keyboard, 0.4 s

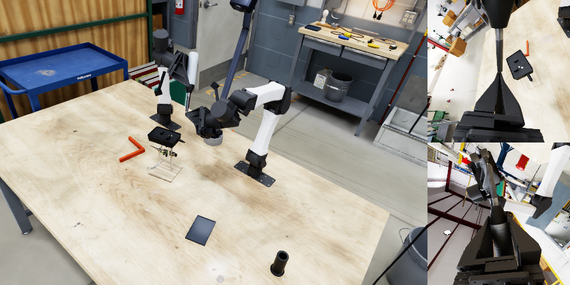R -48 493 1000, 81 15 -57, 40 58 71, 36. L -44 571 928, -86 42 30, 51 70 49, 1. Camera 921, 5 60 80, 100 -9 0

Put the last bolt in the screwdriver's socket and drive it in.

R> s1 x10 L> d1 f1 w1 i11 q3 l6 x1
